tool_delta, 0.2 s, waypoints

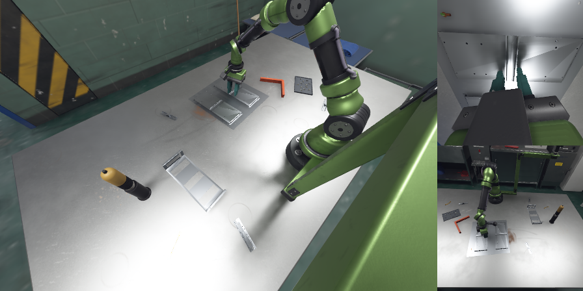R 75 509 651, -1 100 1, 88 1 -48, 28. Camera 531, 0 85 52, 100 0 0

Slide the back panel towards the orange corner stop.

R501508501499499484472
